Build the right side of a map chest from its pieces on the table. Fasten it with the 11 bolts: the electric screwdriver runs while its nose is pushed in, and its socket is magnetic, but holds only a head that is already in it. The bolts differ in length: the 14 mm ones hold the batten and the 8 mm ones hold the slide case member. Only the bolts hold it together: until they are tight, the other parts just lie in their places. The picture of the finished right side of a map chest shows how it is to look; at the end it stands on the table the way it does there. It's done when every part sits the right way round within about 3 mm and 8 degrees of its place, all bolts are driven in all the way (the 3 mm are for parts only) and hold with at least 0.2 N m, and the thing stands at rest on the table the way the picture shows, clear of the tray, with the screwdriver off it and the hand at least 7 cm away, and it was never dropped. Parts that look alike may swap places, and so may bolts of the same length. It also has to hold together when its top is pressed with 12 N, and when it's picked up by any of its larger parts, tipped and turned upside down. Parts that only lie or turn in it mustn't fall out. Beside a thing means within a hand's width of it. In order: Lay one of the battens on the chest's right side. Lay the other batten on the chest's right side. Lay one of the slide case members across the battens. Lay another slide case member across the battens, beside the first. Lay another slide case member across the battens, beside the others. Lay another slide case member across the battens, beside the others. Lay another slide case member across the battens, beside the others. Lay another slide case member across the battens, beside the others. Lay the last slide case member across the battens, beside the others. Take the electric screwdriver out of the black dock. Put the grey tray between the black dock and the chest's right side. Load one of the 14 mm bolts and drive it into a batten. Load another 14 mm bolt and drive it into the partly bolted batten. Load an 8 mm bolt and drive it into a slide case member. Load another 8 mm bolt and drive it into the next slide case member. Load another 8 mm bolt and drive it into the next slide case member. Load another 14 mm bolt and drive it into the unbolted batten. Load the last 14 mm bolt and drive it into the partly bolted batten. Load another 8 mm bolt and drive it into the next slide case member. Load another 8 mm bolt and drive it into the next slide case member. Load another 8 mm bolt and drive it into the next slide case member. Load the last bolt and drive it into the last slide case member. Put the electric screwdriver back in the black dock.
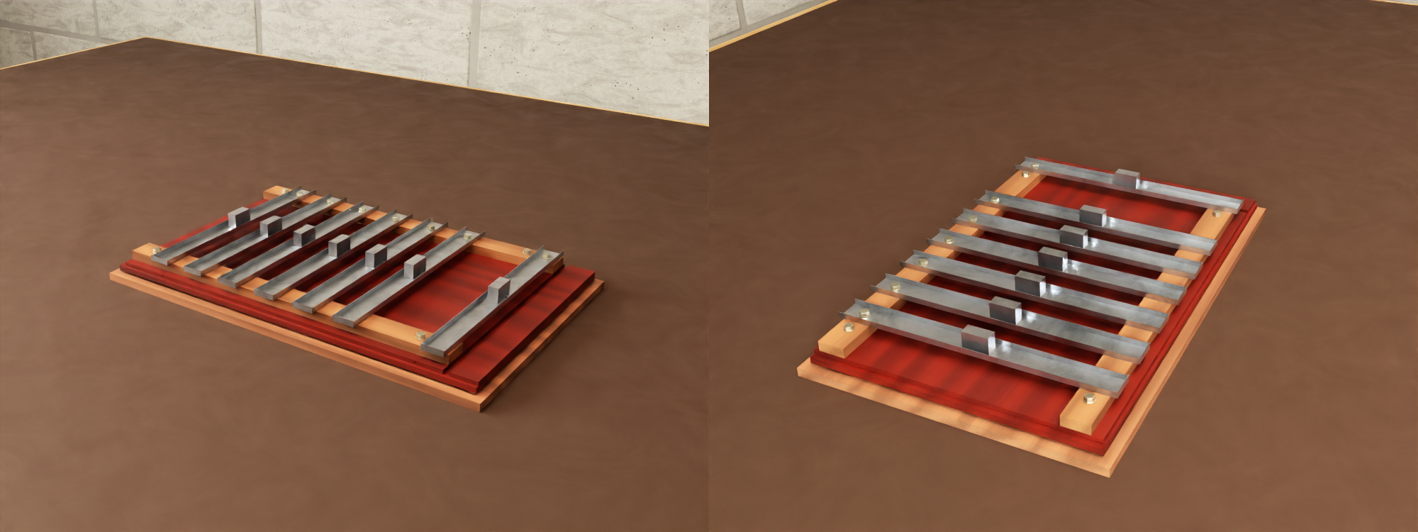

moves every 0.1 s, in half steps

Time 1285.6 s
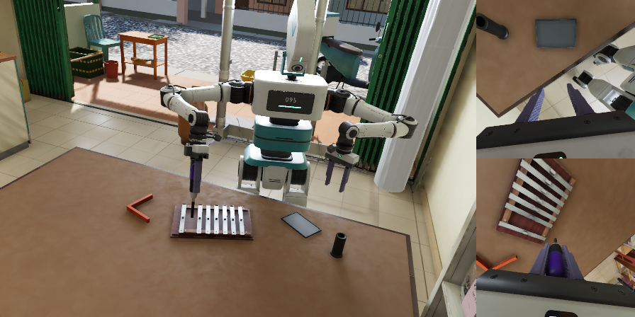C528 R480687539501592461539463416030e443629631 L625700586500600499431500572060e695635614

hold
hold
hold
hold
hold
R504498499 L503500500 B500500505
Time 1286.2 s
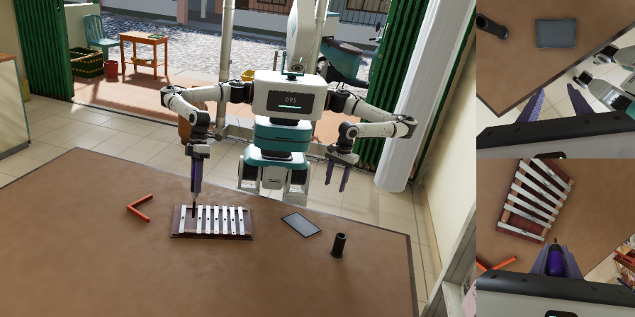C528 R480687538501592461539463416030e443629630 L625700586500600499431500572060e695635614

R515498493500498500500 L510500505500498500500 B500500516
R531498481500494500500e515494474 L520500511500494500500 B500500529
R547498472500492500500 L529500518500492500500e522496531 B500500541
R553498473500490500500e526496459 L531502523500490500500 B500500552
R551500477498490501500 L527502525501490502500 B500500561
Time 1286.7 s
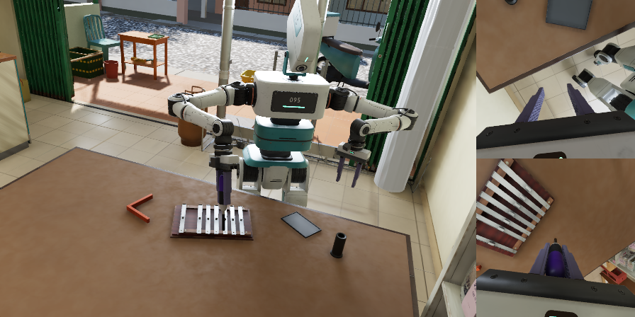C528 R512687521510592462556463426030e455629607 L644700599500600499417500556060e705634636

R548492479497492500500 L524498522500490500500 B500500567
R540500489500492500500 L520500520500492500500 B500500572
R530498492500494500500 L513500515500494500500 B500500574
R519496497 L506500510 B500500574
B500500571
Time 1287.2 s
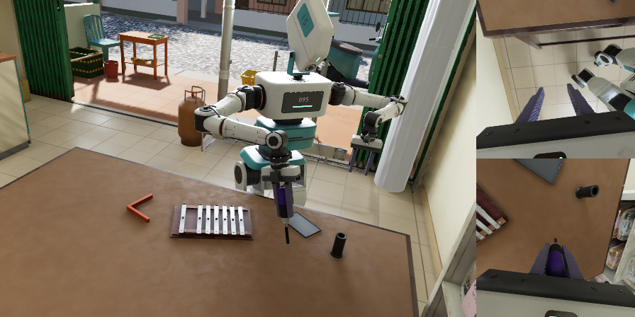C528 R566687510521592468577464448030e485628573 L664700626500600499403500525060e712632681

R494498502 L497498497 B500500566
R483498502499502498500 L495500491500504500500 B500500558
R470498499499504498500 L493500482500506500500 B500500549
R458498497500506500500 L490500477502506499500 B500500539
R449500496500508500500 L488498471502508499500 B500500527
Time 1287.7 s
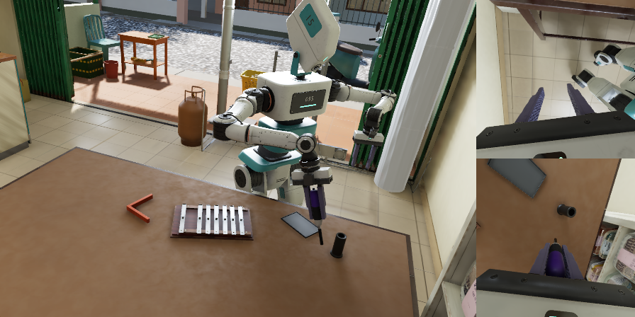C528 R590687510526592471584463461030e503628558 L671700640500600500401500510060e708633705

R444498496500510500500 L487500466500510500500 B500500513
R438498496500512500500 L485500465500510500500
R444498496502510499500 L487500469500510500500
R463498497502506499500 L493500480
R483498499 L498500491
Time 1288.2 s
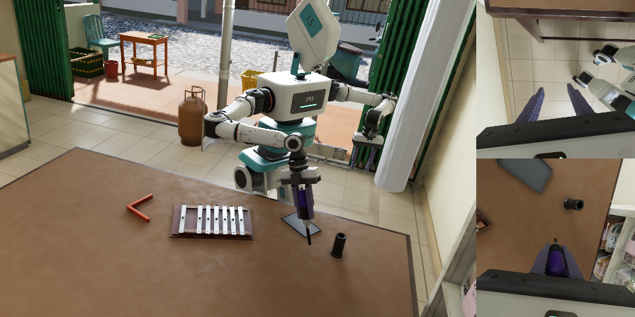C528 R579687510525592469581463455030e495628561 L668700634500600500401500517060e707635698

L499500498499502498500
R498498501 L499500498
hold
hold
hold
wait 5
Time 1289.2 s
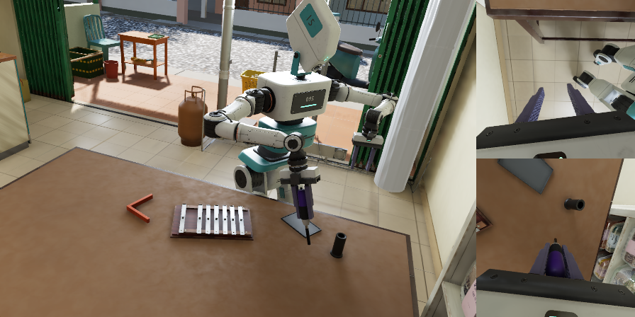C528 R579687510525592469581463455030e494628562 L668700633501600500402501518060e707635697

R511496504503504500500
R532492509511514504500
R554488514518524506500
R571484518524532506500
R579482521525536507500
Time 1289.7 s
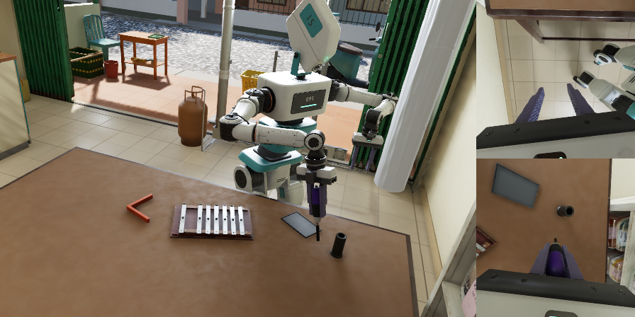C528 R592684513516597481571475434030e509627555 L668700633501600500402501518060e707635697

R582478521523538509500
R580478518520536511500
R573480516520534511500
R561482516518530511500
R547484512511524509500
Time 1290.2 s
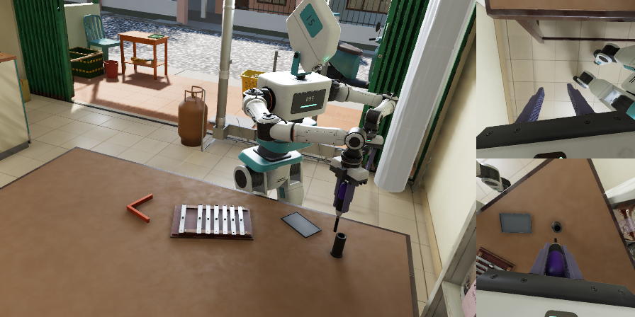C528 R611679518502600498548497412030e542623553 L668700633501600500402501518060e707635697

R532488507505516506500
hold
R502498499
hold
hold
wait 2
